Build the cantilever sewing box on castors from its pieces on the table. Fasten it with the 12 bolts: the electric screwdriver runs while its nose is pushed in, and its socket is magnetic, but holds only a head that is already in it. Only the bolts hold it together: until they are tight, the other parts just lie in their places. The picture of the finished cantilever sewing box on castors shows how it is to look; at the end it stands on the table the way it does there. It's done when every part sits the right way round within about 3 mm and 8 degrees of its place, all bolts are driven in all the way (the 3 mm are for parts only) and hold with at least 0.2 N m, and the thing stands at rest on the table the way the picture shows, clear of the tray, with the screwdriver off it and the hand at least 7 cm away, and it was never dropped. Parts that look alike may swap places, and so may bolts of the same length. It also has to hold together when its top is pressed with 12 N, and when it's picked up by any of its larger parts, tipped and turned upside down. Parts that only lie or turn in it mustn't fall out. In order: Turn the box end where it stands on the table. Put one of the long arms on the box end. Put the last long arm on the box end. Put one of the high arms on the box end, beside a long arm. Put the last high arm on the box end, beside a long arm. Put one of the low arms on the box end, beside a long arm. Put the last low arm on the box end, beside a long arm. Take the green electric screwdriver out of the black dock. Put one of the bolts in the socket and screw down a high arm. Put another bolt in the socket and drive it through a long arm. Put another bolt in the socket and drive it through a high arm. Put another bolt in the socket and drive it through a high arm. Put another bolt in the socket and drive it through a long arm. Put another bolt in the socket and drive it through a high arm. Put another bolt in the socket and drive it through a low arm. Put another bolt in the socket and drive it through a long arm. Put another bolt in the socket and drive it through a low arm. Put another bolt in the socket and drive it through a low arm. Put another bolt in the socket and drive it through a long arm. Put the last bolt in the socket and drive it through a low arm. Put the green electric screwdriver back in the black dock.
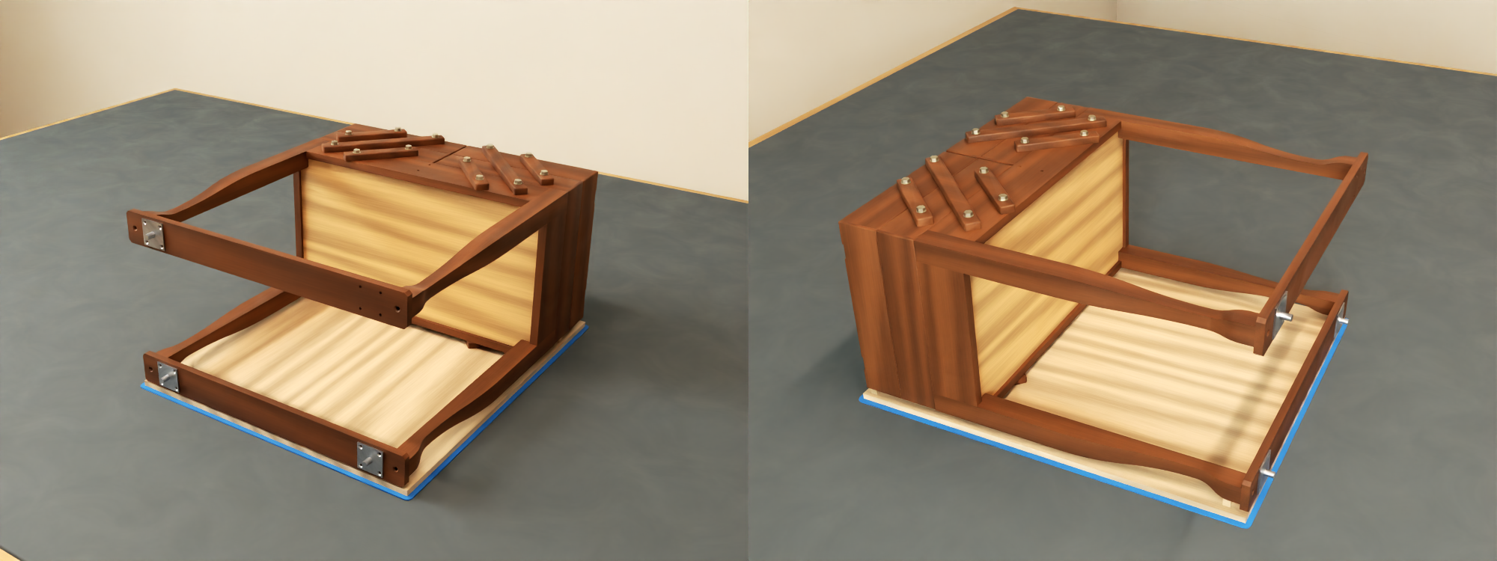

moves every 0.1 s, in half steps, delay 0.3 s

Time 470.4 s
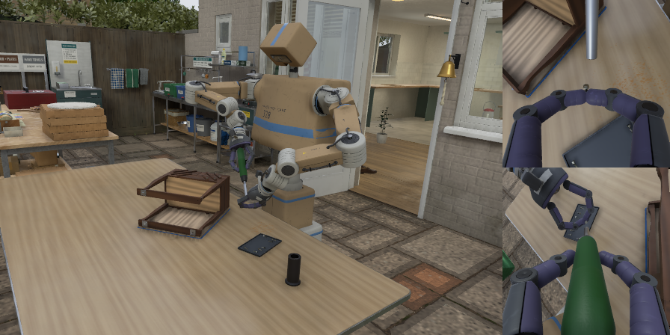C515 R495601616516569430410539519023t500481645i500520646e437536693 L500629586459570558589518542000t500507629i500494630e581560543

hold
hold
hold
hold
hold
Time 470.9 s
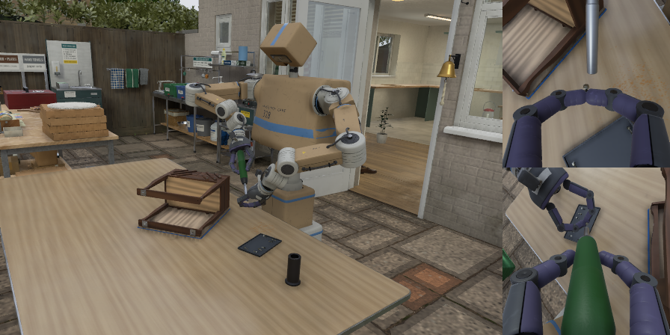C515 R495602615516569430410540518023t500481645i500520646e438537693 L500629586459570558589518542000t500507629i500494630e581560543

hold
L502496504t500491495
L503496507
L502496511
L503494514
L503494514i500518485
L502492511
L501492510
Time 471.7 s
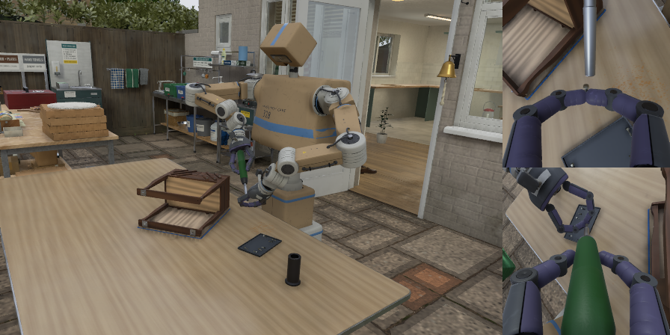C515 R495602615516569430410540518023t500481645i500520646e438537693 L500629588459570558589518542000t500507630i500494630e581561543

L499494509
L500494507
hold
L502494504
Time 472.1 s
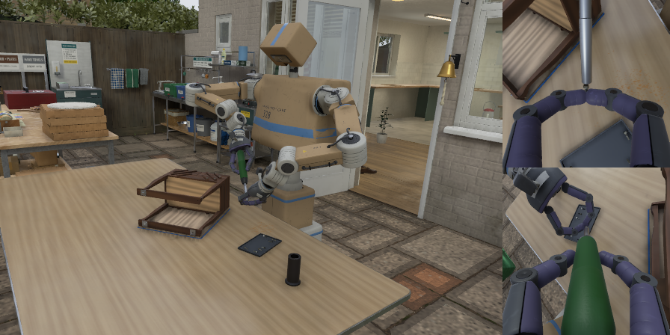C515 R495602615516569430410540518023t500481645i500520646e438537693 L501628589459571558589518542000t500507630i500494630e582561543

hold
hold
hold
hold
hold
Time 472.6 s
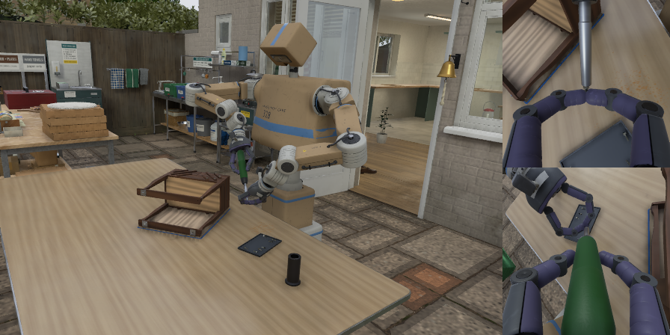C515 R495602615516569430410540518023t500481645i500520646e437537693 L501628590459570558589518542000t500507630i500494630e582561543

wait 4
R501496503501502498500
R501496503502508494500
R502496501502514487500 L499496504
R503496502504522479500e501500498
R501496503505526474500
R501496503506528473500 L501496506
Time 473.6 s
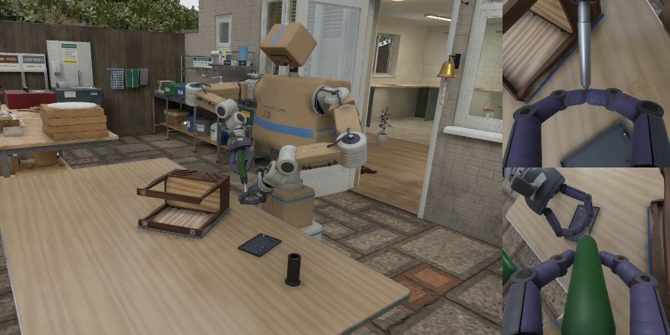C515 R495602615516569430413544523023t500481645i500520646e438537693 L501628590459570558589518542000t500507629i500494630e582561543

R501496503506528473500
R502494501506528473500 Lt500492495
R502496501506526473500 L501496503
R502496501506526473500
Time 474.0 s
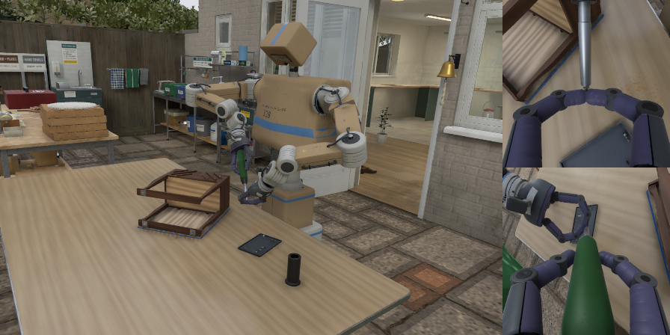C515 R495602615516569430429557541023t500481645i500520646e438538693 L501628590459570558589518542000t500507629i500494630e582560543

R501496503506528473500i500459477
R501496503505526474500
R501496503506526473500
R501496503506526473500
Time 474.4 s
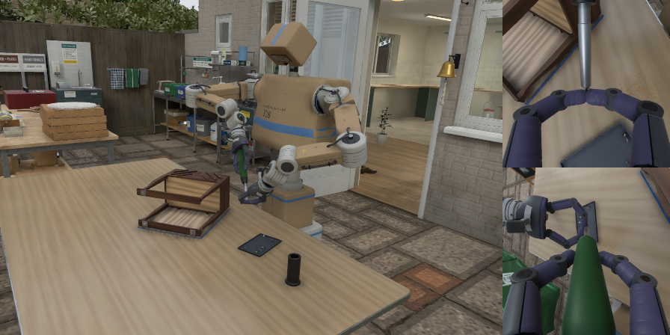C515 R495601615516570430451567555023t500481645i500520646e438539693 L501628590459570558589518542000t500507629i500494630e582560543

R501496503508528474500
R499494504506528476500
R499494504505526474500e499498502
R499496504506526473500
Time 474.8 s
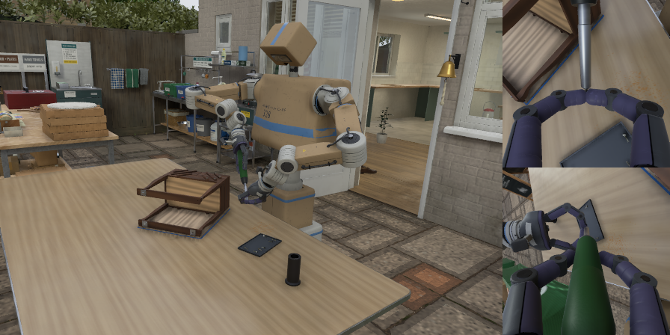C515 R495601615516570430476571566023t500481645i500520646e438541693 L501627590459570558589518542000t500507629i500494630e582560543

R499496504506526473500
R501494503508526474500
R501494506508526474500
R501494506506526476500
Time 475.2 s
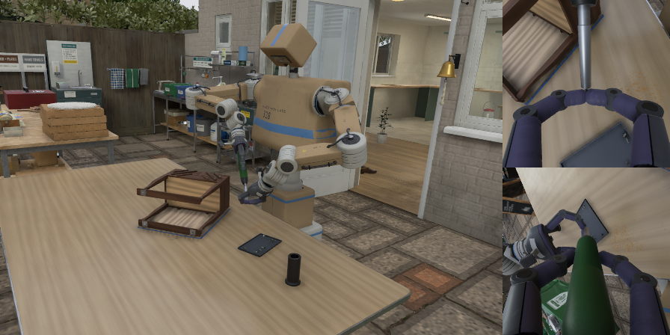C515 R495601615516570430503570571023t500481645i500520646e438541693 L501627590459570558589518542000t500507629i500494630e582561543

R499496504504522479500
R499496504502514487500 Lt500492496i500517486
R499496504501504496500 Li500518485
R501496506500494507500 Lt500492495
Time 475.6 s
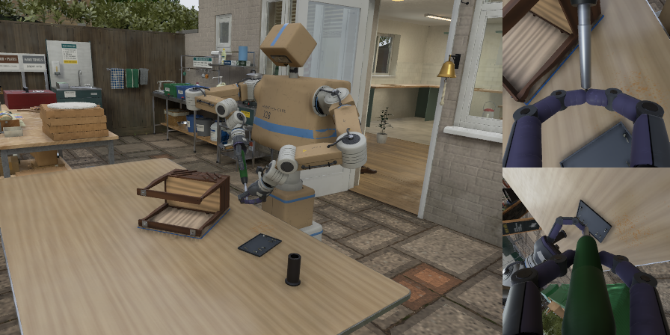C515 R495601615516570431528564571023t500481645i500520646e438542694 L501627590459570558589518542000t500507629i500494630e582561543

R502494504498488513500
R502494504496486514500 L501496503
R501496506496490509500
L499496504
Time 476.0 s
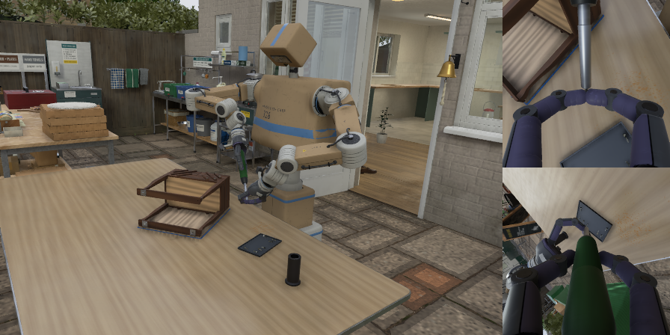C515 R495601615516570431525565572023t500481645i500520646e438542693 L501627590459570558589518542000t500507629i500494630e582561543

hold
hold
hold
L501496503
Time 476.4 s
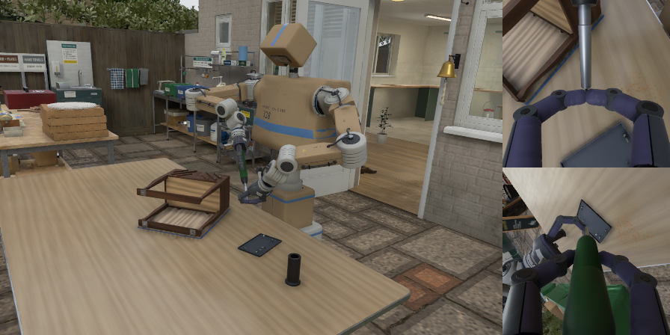C515 R495601615516570430519567572023t500481645i500520646e438542694 L500627590459570558589518542000t500507629i500494630e582561543

Li500518484
hold
R501496503
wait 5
L499498504t500493496i500516487
Lt500497498i500507495
Lt500501500i500499500
Lt500503500i500497500
Lt500505500i500495500
Lt500506500i500494500
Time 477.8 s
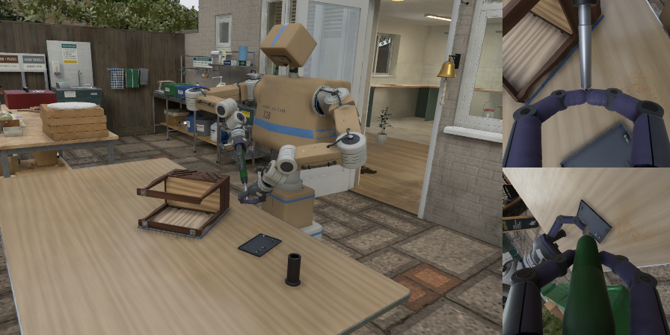C515 R495601615516570430519567572023t500481645i500520646e438542694 L500627590459570558589518542000t500507629i500494630e581561543

hold
hold
L502498501t500501501
R499494504 L505500492496504502500
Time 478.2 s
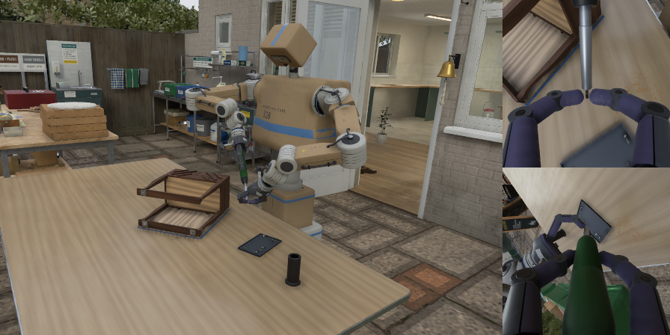C515 R495601615516570430519567572023t500481645i500520646e438542694 L500627590459570558589518542008t500513629i500488630e581561543

R498492506 L511506479492510504500
R499490509 L513508477481524511500
R500488512 L511510483468538520500
R498484518 L510510485460550524500e477478495
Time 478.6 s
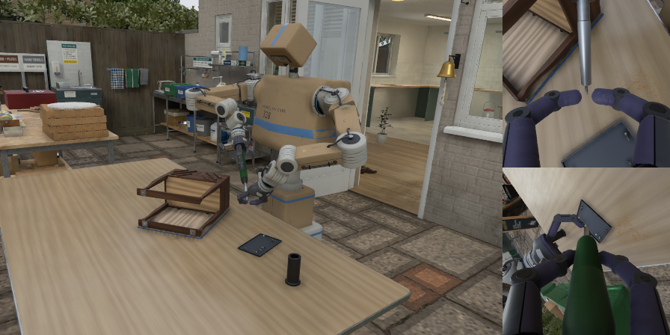C515 R495601615516570430519567572023t500481645i500520646e437542694 L501628588459571557590521538010t500514630i500487630e582560543

R497478522502500501500 L510512485457556525500
R494472524504500501500 L510512481459556523500
R487466527508500503500 L514512478460558521500
R480460527512500503500 L514512475461560520500
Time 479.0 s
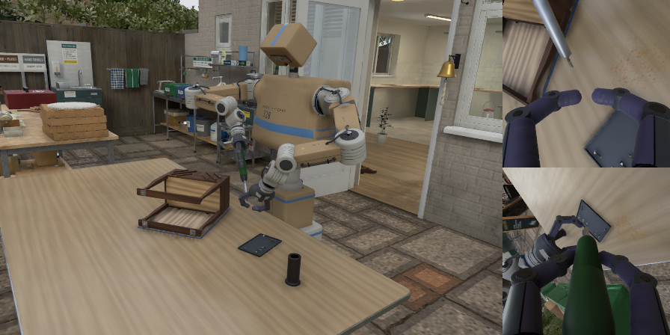C515 R494598618516570430519567572023t500481645i500520646e437539695 L503631584465579550592540501010t500514630i500487630e579557542

R474456528519500503500 L515514477462560518500
R468452531526502505500 L515516477463562516500
R464448534529502507500 L516516475465562513500
R462448532529502507500 L515516474466564511500
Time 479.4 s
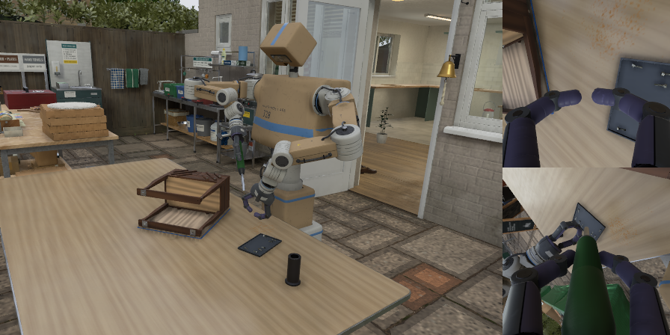C515 R490592623515576437518561577023t500481645i500520646e436527697 L506635578472587541574546452010t500514630i500487630e576554541

R460448531532502506500 L513516473466566511500
R459454533532500506500 L510514473468566508500
R457458536532500506500 L513514473470566506500e467484502
R455464540530502505500e517450511 L513514473471568505500
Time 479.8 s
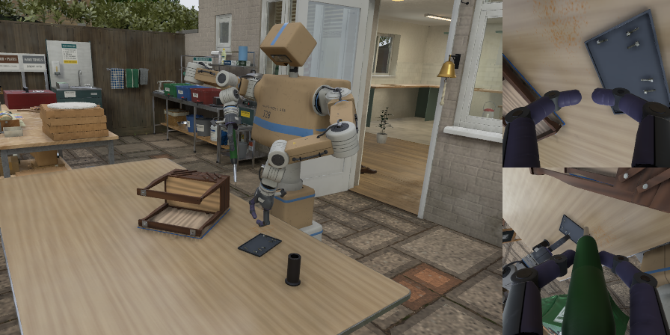C515 R483584629510587451517547587023t500481645i500520646e437514698 L509639573479593531544538419010t500514630i500487630e573552541

R454472541530502505500e522444510 L515514477472570503500
R453482543531502508500e524450506 L516514479471568500500
R450484544531502508500e528452501 L513514480471568500500
R452488545529502507500e528458497 L513514480471566500500
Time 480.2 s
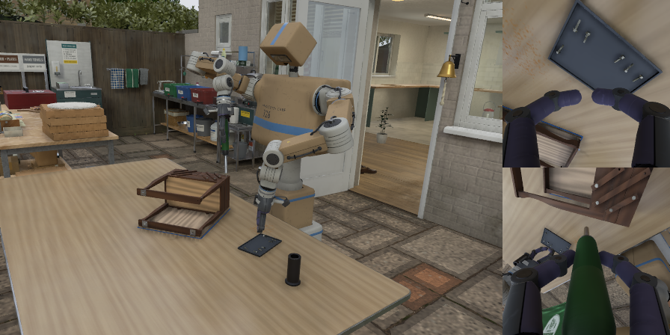C515 R473576638506596474516525596023t500481645i500520646e441500702 L513643566488598518492517402010t500514630i500487630e567549541

R455488540527500506500e530460494 L512512482471564500500
R461498537521500504500 L510516485474558500500
R469508532514500504500 L509520487477548499500
R481514526e496502502 L507524493486528500500
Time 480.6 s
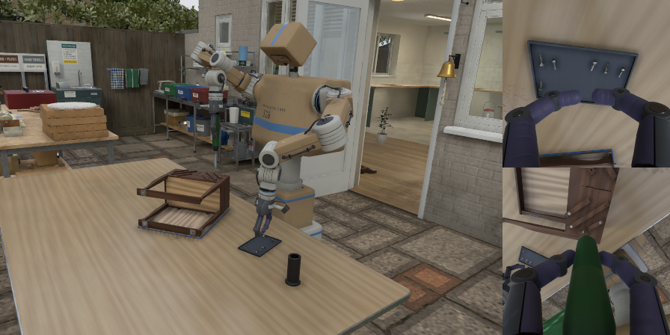C515 R463575647501600494516505599023t500481645i500520646e447491702 L515646561493600502447498415010t500514630i500487630e563548542

R490512519 L504524501493512500500
R495504511 L503516502
R498500506
hold
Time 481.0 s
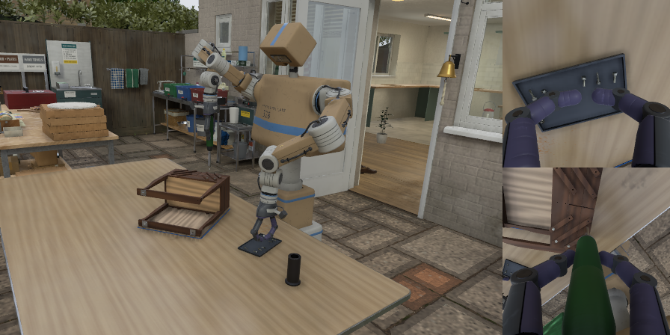C515 R458577652499600501516499599023t500481645i500520646e447490703 L516652558493600493429490431010t500514630i500487630e561550544

hold
hold
hold
hold
hold
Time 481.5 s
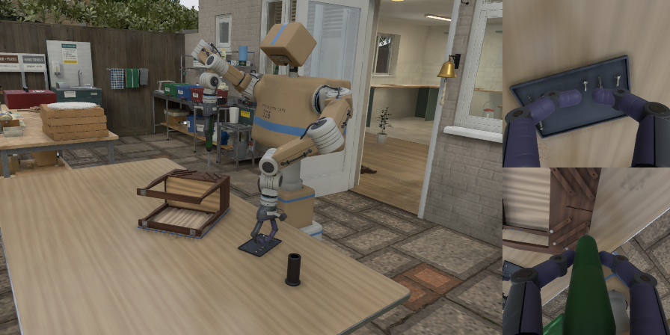C515 R457578652499600501516499599023t500481645i500520646e447491703 L517653558493599493429490431010t500514630i500487630e560550544

hold
R498496503
R494498506
R493500507
R494502506
hold
R501500503
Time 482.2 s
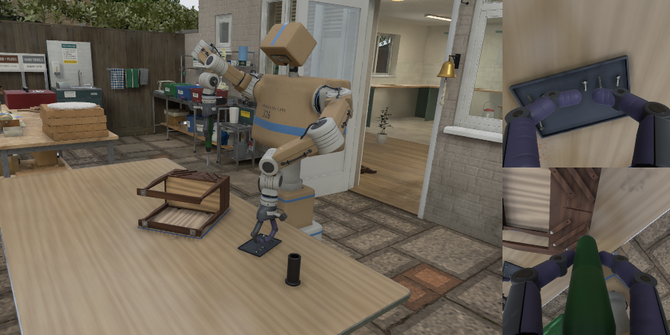C515 R456578653499600501516500599023t500481645i500520646e446491704 L517653558493599493429490431010t500514630i500487630e560550544

R502502504
R502502504
R501502503
R502502501
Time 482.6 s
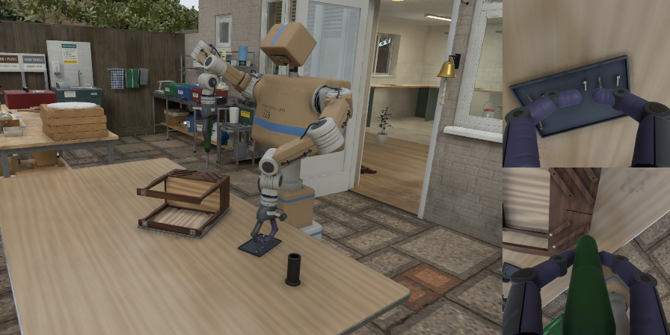C515 R456579653499600501516500599023t500481645i500520646e446492704 L517653558493599493429490431010t500514630i500487630e560550544

hold
R501500503
hold
hold
